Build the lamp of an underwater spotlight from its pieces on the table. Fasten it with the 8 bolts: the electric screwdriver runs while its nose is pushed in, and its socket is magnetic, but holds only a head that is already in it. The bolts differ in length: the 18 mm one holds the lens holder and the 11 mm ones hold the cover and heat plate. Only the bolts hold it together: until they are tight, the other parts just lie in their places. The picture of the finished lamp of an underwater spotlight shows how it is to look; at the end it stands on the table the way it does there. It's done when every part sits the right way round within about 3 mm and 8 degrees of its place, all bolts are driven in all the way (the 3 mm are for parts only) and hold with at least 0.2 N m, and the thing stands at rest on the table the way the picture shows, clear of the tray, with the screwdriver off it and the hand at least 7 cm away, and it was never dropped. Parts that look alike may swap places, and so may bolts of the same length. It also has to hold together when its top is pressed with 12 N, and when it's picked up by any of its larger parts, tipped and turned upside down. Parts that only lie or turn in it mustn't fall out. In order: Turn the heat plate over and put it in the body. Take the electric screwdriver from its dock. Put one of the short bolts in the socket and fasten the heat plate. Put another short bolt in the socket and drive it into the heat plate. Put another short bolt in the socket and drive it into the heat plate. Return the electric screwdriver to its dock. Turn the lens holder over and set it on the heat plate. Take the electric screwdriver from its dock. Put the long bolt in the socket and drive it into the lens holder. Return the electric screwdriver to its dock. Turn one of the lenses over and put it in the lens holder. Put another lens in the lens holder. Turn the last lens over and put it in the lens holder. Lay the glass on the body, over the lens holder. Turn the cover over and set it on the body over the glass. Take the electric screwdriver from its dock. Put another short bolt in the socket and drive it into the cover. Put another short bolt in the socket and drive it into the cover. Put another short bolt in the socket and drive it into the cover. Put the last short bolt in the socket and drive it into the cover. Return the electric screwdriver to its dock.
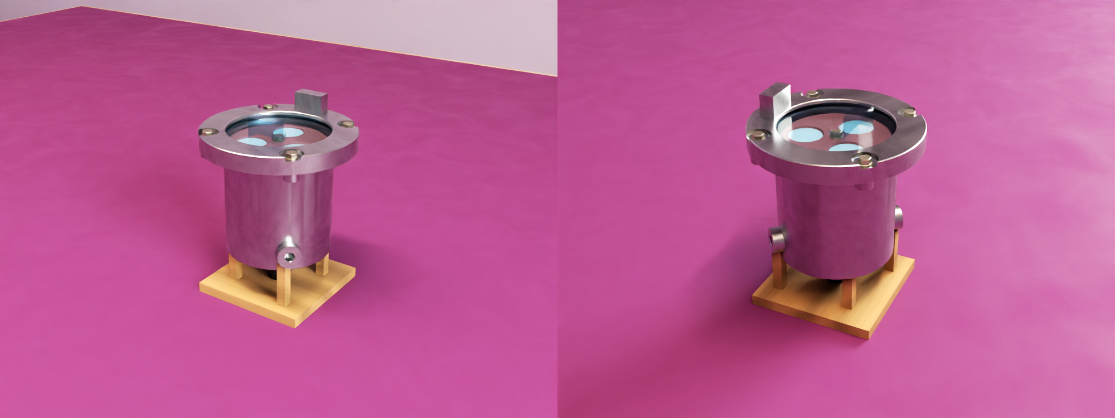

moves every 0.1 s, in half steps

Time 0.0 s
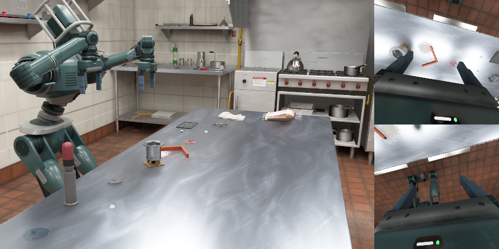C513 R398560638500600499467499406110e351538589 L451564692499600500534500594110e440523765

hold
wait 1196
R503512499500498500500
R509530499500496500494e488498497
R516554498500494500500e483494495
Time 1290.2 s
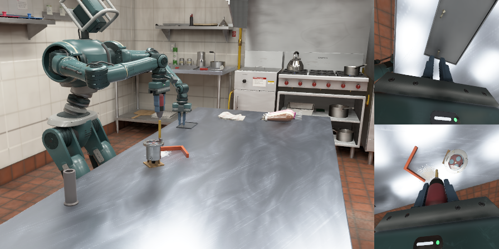C513 R469583653501600498456499410036e413540604 L493633797499600500598501480014e443533831

hold
hold
hold
hold
hold
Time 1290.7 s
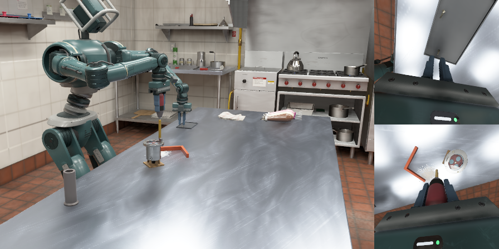C513 R469582653502600498456499410036e413539604 L493632797500600499598500480014e443533832

hold
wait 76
L500500500498500499503
L500502500490500503500
L499504502479500504495
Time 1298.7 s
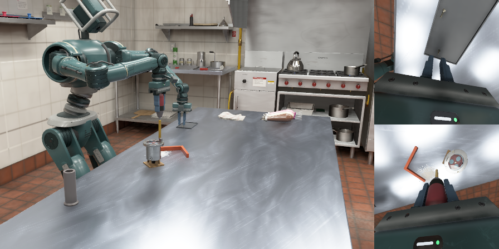C513 R469582653502600499456499410036e413539604 L493633797498600495598501480016e442533832

L501504503474500507500e482514512
L501504503472500506500
L499502502472500506500
L499502502472500506497
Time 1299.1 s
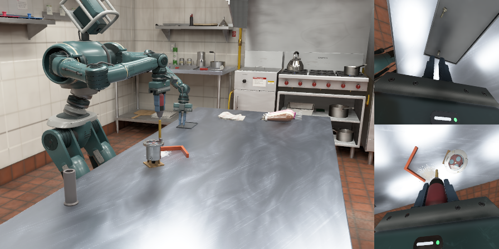C513 R469582653502600499456499410036e413540604 L493633797495597477598501480012e439536834

L502502501472500506500
L502502501472500506500
L501500503472500506500
L501500503473500504500
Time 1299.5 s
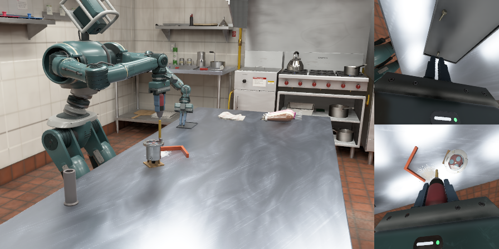C513 R469582653502600498456499410036e413540604 L493634798490589456598501480008e440537834

L502502501482500501500
L500504500
L498506499
L499506502500500500500
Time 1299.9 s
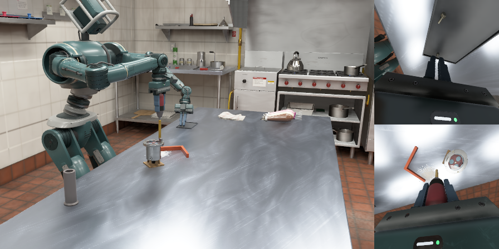C513 R469582653502600498456499410036e413540604 L494635797490586451598500480008e441539833

L500506500
L500506500
hold
L500502500
L500502500
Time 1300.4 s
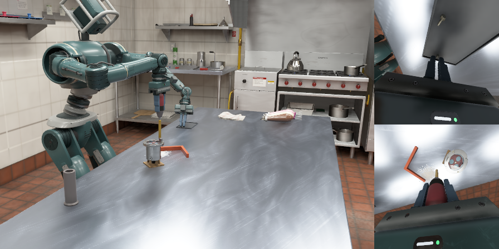C513 R469582653502600498456499410036e413540604 L494636797490586451598500480008e441539832

L500504500
L500504500
hold
L500500500
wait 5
L500500500500500500497
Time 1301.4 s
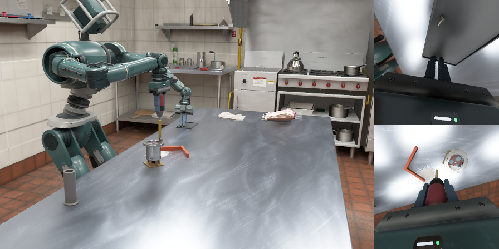C513 R469582653502600498456499410036e413540604 L494636798490586451598500480008e441539832

hold
hold
L500500500500500500497
hold
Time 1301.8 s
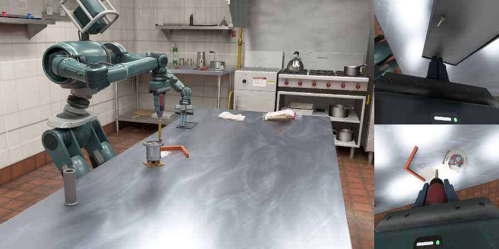C513 R469582653502600498456499410036e413540604 L494636797490586451598500480002e441539832

hold
L500500500500500500505
hold
hold
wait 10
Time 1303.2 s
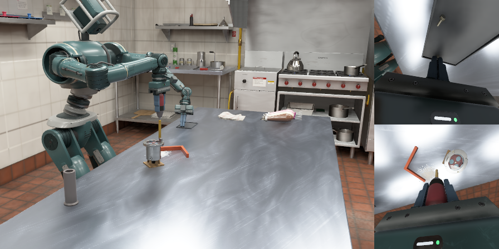C513 R469582653502600498456499410036e413540604 L494636797490586451598500480002e441539832

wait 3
L500498500
L500494500
L500492500
L499492502
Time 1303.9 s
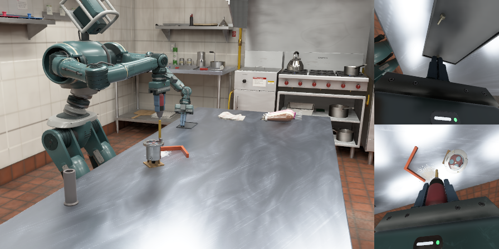C513 R469582653502600498456499410036e413540604 L494635797490586451598500480002e441539833

L502492505
L503494508
L504500510
L503506508
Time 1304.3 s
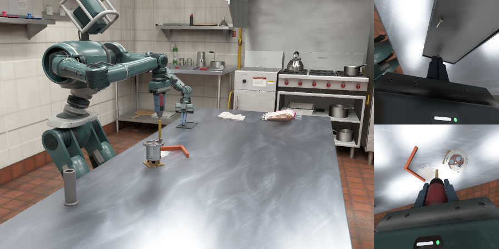C513 R469582653502600498456499410036e413540604 L494634799490586451598500480002e441539833

L500508504
L499508502
L499508502
hold
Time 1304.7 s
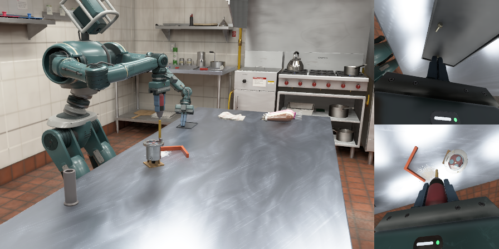C513 R469582653502600498456499410036e413540604 L494636800490586451598500480002e442539832

L502504501
L500504500
L500500500500500500515
L500500500500500500507
hold
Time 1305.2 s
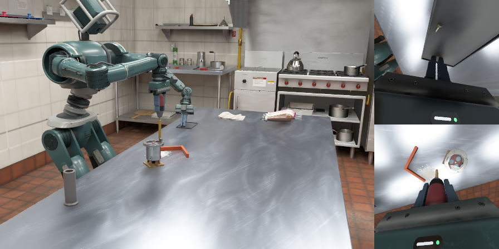C513 R469582653502600498456499410036e413540604 L495636800490586451598500480008e442539832

hold
hold
hold
L498500499503500499500
L497500501514500497500
